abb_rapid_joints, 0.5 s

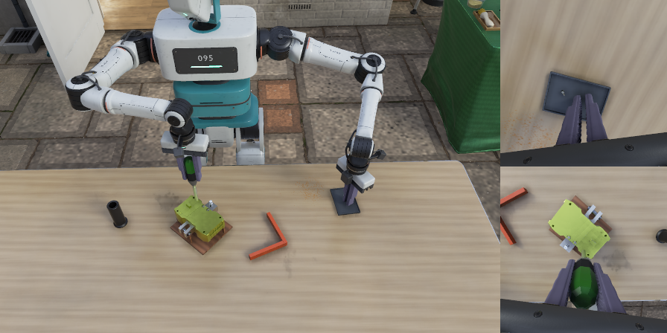R joints 98 20 -91 93 -82 92 83, 448 -45 208, -1 0 -100, -16 -99 0, 32. L joints 55 75 -72 92 -99 75 -43, 418 470 27, 0 0 -100, 86 51 0, 8. Torso joints 353. Base. Camera 1278 155 1173, -67 -2 -75, 1 100 -3
T_ROB_R: MoveAbsJ [98.0,19.7,-91.1,93.0,-81.8,91.6,82.7], vmax, fine, tool0;
T_ROB_R: g_MoveTo 32.2;
T_ROB_L: MoveAbsJ [55.4,75.0,-71.8,91.9,-99.1,74.8,-42.8], vmax, fine, tool0;
T_ROB_L: g_MoveTo 8.0;
Set_torso [352.7];
Set_base [0.0,0.0,0.0];

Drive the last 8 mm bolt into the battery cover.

T_ROB_R: MoveAbsJ [98.0,19.8,-91.1,93.1,-81.8,91.6,82.8], vmax, fine, tool0;
T_ROB_R: g_MoveTo 0.2;
T_ROB_L: MoveAbsJ [53.1,76.0,-69.8,94.0,-99.8,74.7,4.7], vmax, fine, tool0;
T_ROB_L: g_MoveTo 9.0;
Set_base [0.1,0.1,0.0];
